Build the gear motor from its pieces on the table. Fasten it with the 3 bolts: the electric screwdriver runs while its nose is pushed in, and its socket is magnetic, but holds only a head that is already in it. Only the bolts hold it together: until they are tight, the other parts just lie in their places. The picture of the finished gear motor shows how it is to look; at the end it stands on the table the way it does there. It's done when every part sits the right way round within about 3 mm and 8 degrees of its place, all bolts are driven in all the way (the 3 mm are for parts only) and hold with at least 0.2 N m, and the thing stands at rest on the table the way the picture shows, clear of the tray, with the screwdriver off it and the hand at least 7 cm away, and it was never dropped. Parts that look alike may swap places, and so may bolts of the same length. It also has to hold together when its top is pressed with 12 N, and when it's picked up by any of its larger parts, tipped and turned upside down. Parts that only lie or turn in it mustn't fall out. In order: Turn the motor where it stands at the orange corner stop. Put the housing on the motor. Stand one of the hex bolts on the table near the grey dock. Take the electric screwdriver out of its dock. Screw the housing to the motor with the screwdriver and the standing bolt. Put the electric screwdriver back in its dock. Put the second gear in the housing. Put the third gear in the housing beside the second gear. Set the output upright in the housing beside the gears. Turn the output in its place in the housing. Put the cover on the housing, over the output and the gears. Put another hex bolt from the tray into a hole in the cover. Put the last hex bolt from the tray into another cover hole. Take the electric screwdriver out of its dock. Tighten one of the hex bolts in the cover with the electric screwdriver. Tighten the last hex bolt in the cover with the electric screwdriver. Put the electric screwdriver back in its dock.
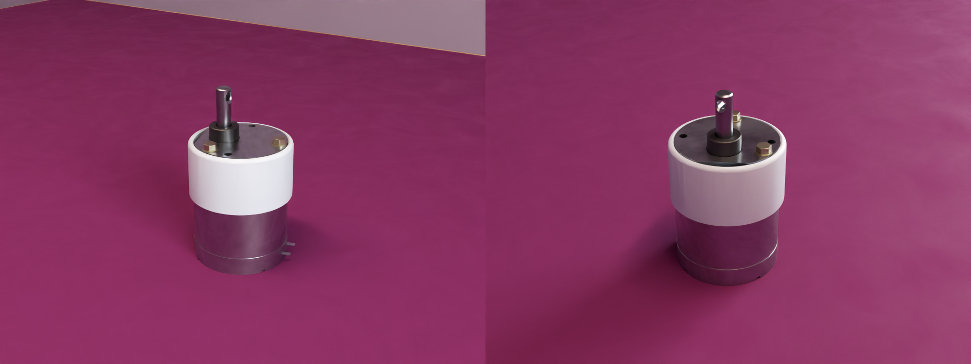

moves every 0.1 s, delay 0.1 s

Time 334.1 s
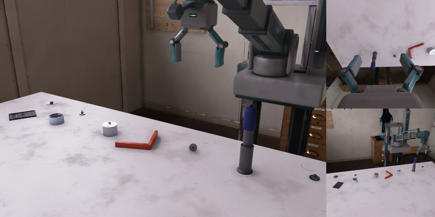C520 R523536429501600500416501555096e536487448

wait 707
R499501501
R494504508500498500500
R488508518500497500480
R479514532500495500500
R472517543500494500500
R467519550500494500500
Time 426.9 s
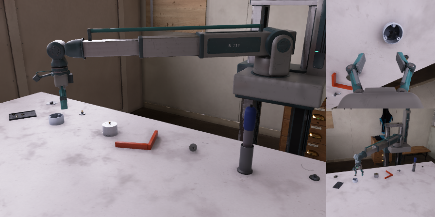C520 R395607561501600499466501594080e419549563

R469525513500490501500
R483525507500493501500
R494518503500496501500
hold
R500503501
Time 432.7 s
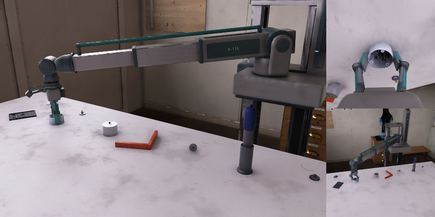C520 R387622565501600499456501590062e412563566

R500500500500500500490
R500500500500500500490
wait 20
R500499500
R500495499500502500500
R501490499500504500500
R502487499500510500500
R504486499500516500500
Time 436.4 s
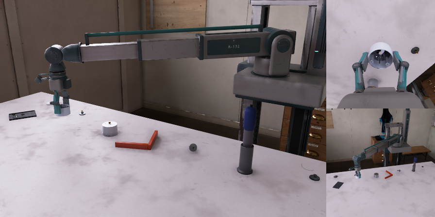C520 R398609559501600499527501596062e423551561

R520491491500524500500
R521491491500524500500
R521491490500524500500
R520492490500523500500
R520492490500523500500
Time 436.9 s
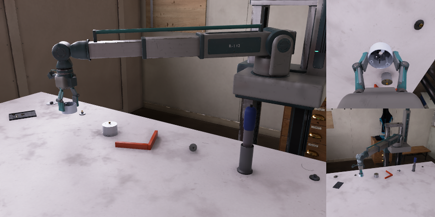C520 R406606556500600499556501583062e430548559

R520492491500523500500
R521492490500524500500
R522493490500524500500
R522493490500524500500
R522494490500523500500
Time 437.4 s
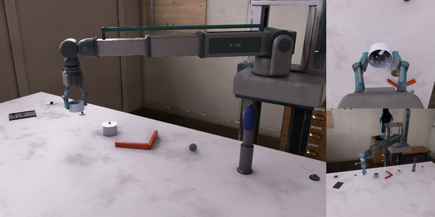C520 R416602551500600499583501555062e441545554

R522494490500523500500
R522495490500524500500
R522495490500524500500
R522496490500524500500
R522496490500523500500
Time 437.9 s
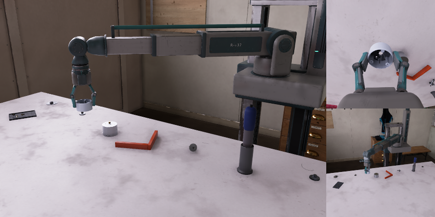C520 R425600547500600499596501526062e448543551

R522496490500523500500
R522497489500523500500
R521497490500524500500
R521498490500524500500
R520498490500524500500
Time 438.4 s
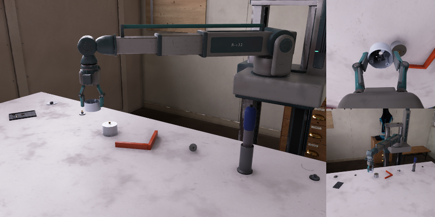C520 R434599543500600500600500491062e458542548

R520499490500524499500
R519499490500523499500
R519501491500523500500
R519502491500523500500
R518504491500524500500
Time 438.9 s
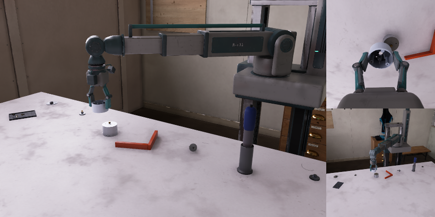C520 R442599538500600500590500457062e465542544

R516505491500524500500
R514507492500524500500
R511508494500523500500
R509509496500522500500
R506511498500520500500
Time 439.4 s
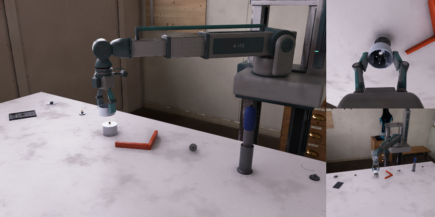C520 R449602535500600500568500426062e473545541

R503513498500515500500
R501515499500509500500
R500511499
hold
hold
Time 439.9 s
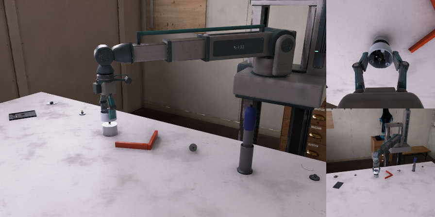C520 R450607535500600500557500418062e473549541

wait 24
R501502501500501500500
R502504502
R502507502
R501509502
R500508501
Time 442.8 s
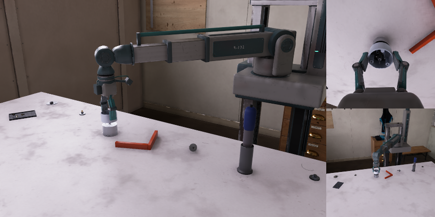C520 R450608535500600500556500417062e474550541

R500505501
hold
hold
R500500500
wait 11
R500500499
R500500499501500500500
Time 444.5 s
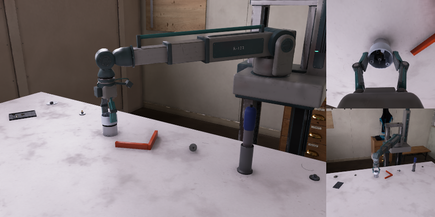C520 R450610535500600500556500417062e474552541

hold
R500500499
hold
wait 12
R500501500
R500502500
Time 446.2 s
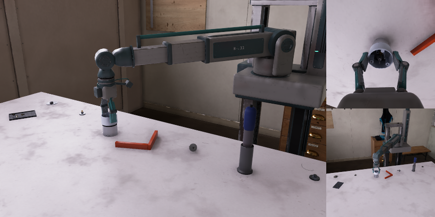C520 R450610535500600501556501417062e474552541

R500503500
R500503500
R500503500
R500503500
R500503500
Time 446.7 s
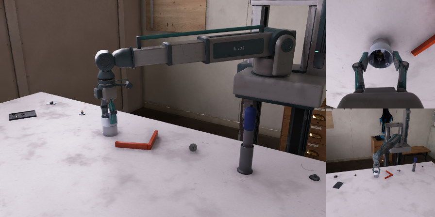C520 R450611535500600501556501417062e474553541

R500504500
R500504500
hold
hold
hold
hold
hold
R499503500
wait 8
R499503500500500500518
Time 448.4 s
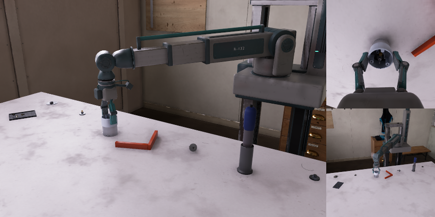C520 R450612535500600501556501417062e474553541

hold
hold
hold
hold
hold
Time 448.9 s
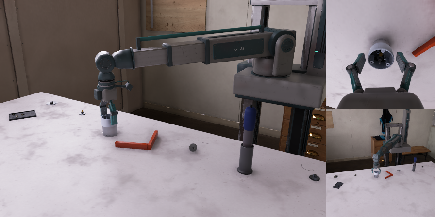C520 R450613535500600501556501417080e474554541

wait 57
R500497500
R500489500
R500479500
R500470500
R500466500
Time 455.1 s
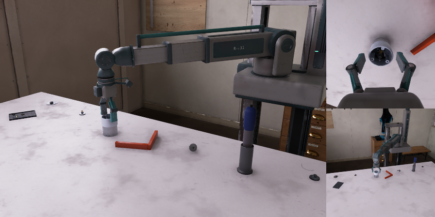C520 R450607535500600501556501417080e474549541

R500469499
R500477499
R500487499
hold
hold
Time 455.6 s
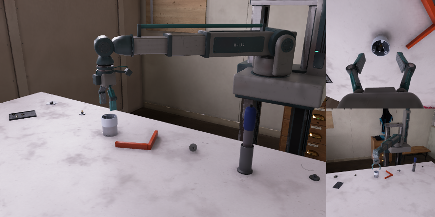C520 R450598535500600501556501417080e474541540

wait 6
B500495500
B500486500
B500475500
B500466500
B500457499
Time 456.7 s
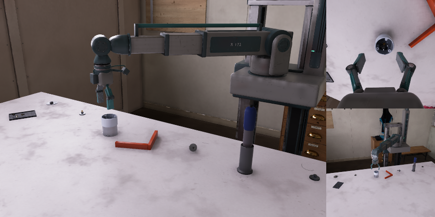C520 R444598538500600501556501417080e466541545

B500449499
B500443499
B500438500
B501434500
B501431499
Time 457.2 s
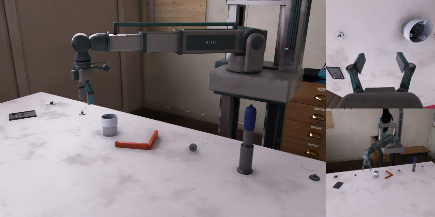C520 R420597555500600501556501417080e440541562

B500429499
B500430499
B500433499
B500437499
B501441500
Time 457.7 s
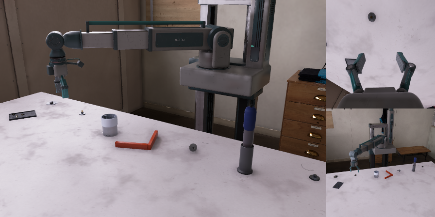C520 R391598574500600501556501417080e415541579

B501447500
B500455499
B500463499
B500472500
B500482500
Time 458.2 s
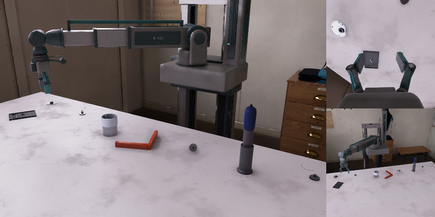C520 R368598589500600501555501417080e391541596

hold
hold
hold
hold
hold
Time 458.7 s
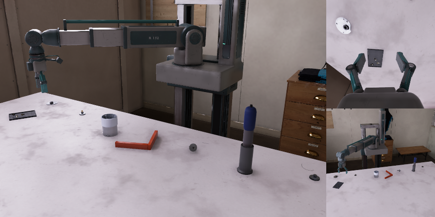C520 R365598591500600501555501417080e389541596

hold
hold
hold
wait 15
R499501500500497500500
R497502499500493500460
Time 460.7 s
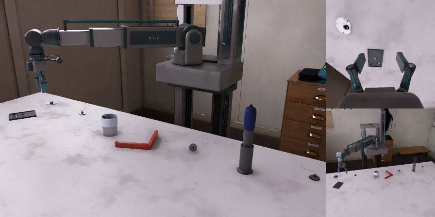C520 R365598591500600501555501417080e389541597

R494503498500487499460
R491504497501483499460
R488505496501479499460
R487505496501478499460
R486505496501477499467
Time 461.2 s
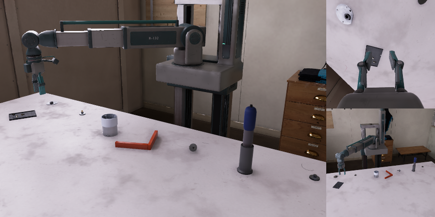C520 R362599590501600502572501431039e386542595

R486505496501478499500
R486505496501478499500
R486506495501478499500
R485506495501477499500
R484506495502477499500
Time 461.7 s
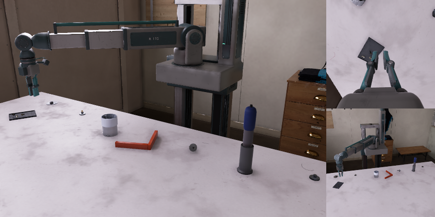C520 R355602588501600504592501462013e378545592

R484506496502477500500
R484506496502478500500
R484505496501478500500
R484505496501478500500
R484506496501477500500
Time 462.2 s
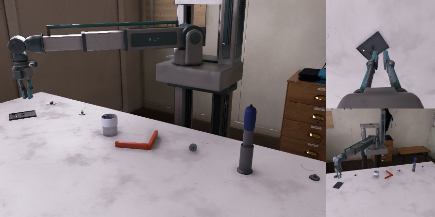C520 R348604586500600507600501495013e372547589

R485507496502477500500
R485507496502477500500
R485508495502478500500
R486508495501478500500
R486509495501478500500
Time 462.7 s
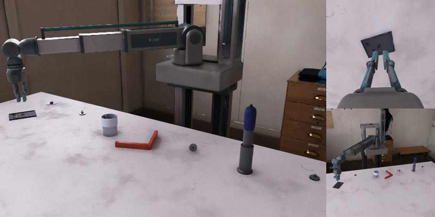C520 R342607584497600508596500528013e367550586

R487510496501477501500
R488510497501477501500
R489511497501477501500
R489511497501478501500
R490512497502478501500
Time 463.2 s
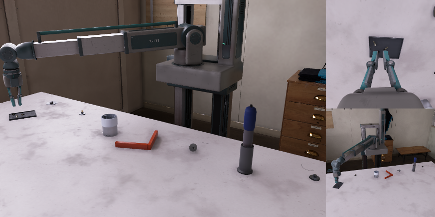C520 R337611583494599508583501556013e365553585

R492512497502478501500
R495512498501479501500
R497512499501480501500
R498514500500485501500
R499515501500491501500
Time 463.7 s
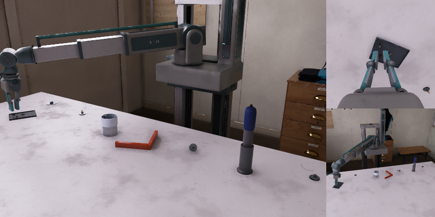C520 R334617582489599507560501580013e364559584

R499511501500496500500
R500506500
R500502500
hold
hold
hold
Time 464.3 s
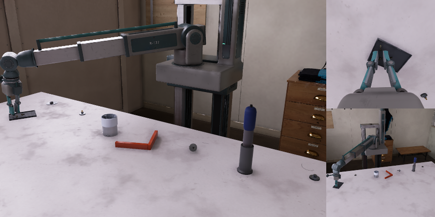C520 R334620582489599507557501582013e364561585

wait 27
R500501501
R499503501500501500500
R499505501
R499506501
R499506501
R499506500
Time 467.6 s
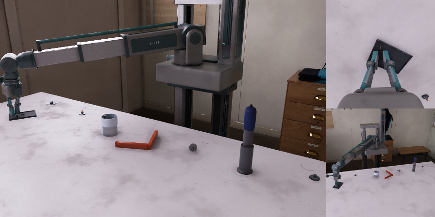C520 R334622583489599507558501582013e364562585

R499505500
hold
hold
R500500500500500500487
hold
hold
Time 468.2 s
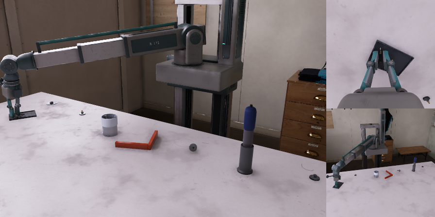C520 R334623583489599507558501582013e364564585

hold
hold
hold
hold
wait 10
R501496500499500500500
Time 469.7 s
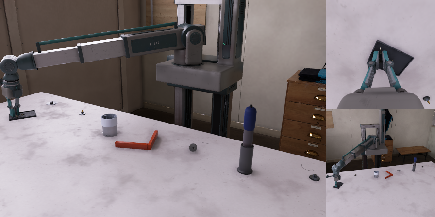C520 R334623583489599507558501582008e364564585

R502490500498501500500
R511484495494502501500
R523480488489504501500
R538481479485504501500
R548483472484504501500
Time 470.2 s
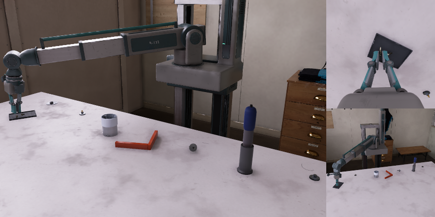C520 R340617579488599497560510579008e371558587

R554486467484503500500
R556488465485502500500
R557491465486501499500
R556492466487500498500
R555494467488499497500
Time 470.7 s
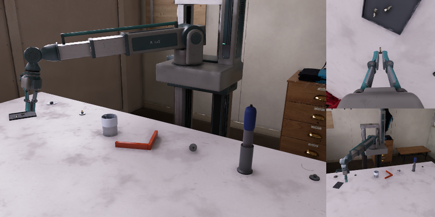C520 R364612565488596476563526573008e394555586

R555496467488499497500
R556496467488499496500
R557495466488499496500
R558495467489499496500
R559496467490498495500
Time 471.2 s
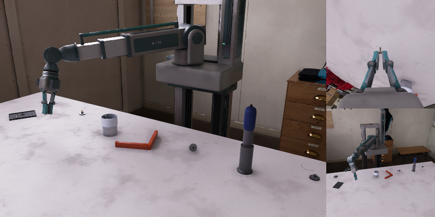C520 R388610551493591460564535569008e415555583

R559496467490498495500
R558495467490498494500
R558496466490498494500
R558498466490497494500
R559499466491496493500
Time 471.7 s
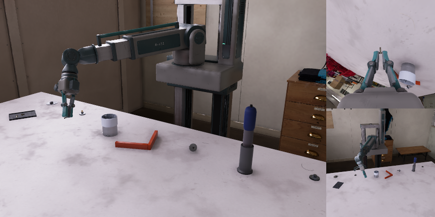C520 R414608537502585448565539566008e434557578

R558499467491496493500
R558498467492496492500
R558498466492496492500
R558499465492496491500
R558501466493496491500
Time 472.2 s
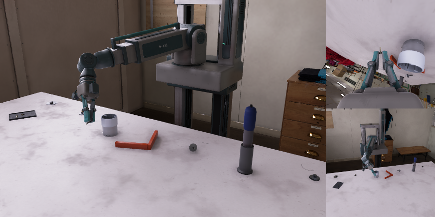C520 R439608522514578439565539565008e450560571

R557501467493495491500
R557501469493495491500
R557500469494495490500
R557500468494495490500
R557500467495494490500
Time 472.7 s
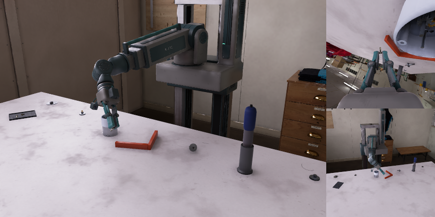C520 R463608509528569433566536565008e464564563

R558501467495494489500
R558501468496494489500
R558501468496495489500
R557502469496495489500
R557503469497495488500
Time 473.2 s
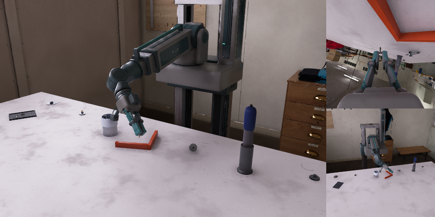C520 R486608496542560432566531568008e475568555

R558504469497495487500
R558504468498495487500
R558505466498495487500
R556506465499495487500
R557509466500496486500
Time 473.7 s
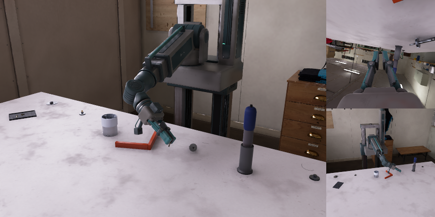C520 R513610481558548434566520573008e490576540

R557510468501497485500
R553513472502500484500
R544516477503502483500
R529519484502502486500
R514520491502502491500
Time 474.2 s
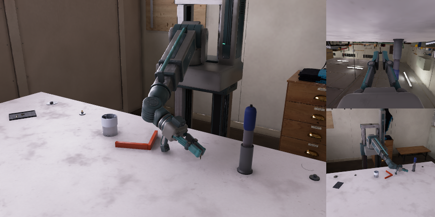C520 R534616470568535436568502573008e502587529

R505515497
R501509499
R500503500
hold
hold
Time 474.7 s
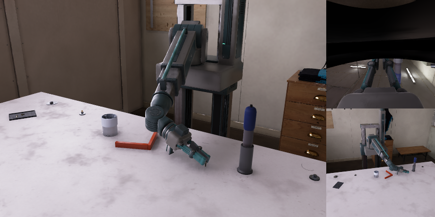C520 R535620470568533435569499572008e503591528

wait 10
R500501500
hold
hold
R500501500
hold
R500501500
R500501500
hold
R500501500
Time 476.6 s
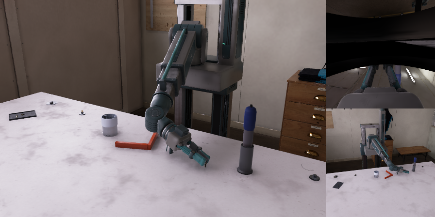C520 R535620470568533435569499572008e503592528

R500501500
hold
R500501500
R500501500
R500502500
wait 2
R500501500
